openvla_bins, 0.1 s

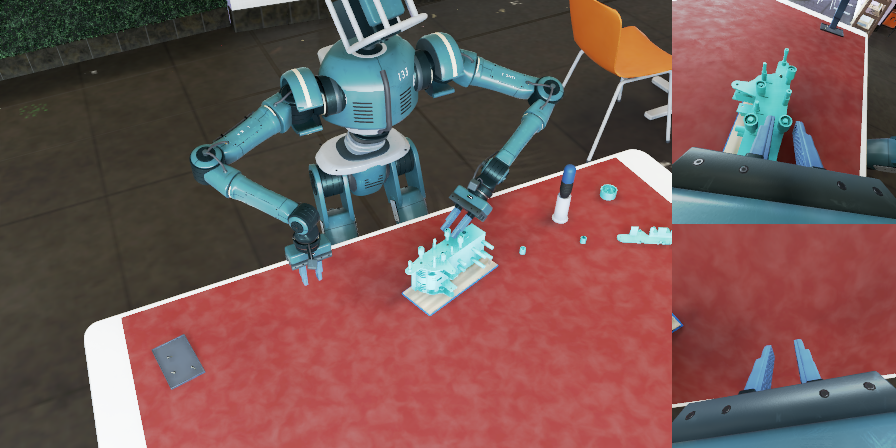R -64 141 1801, 7 74 67, -91 32 -26, 29. L 320 19 1906, -60 80 4, -62 -49 61, 27. Base. Camera 1454, -7 -74 -67

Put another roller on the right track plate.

128 128 128 128 128 128 67 134 124 129 133 129 125 63 128 128 128
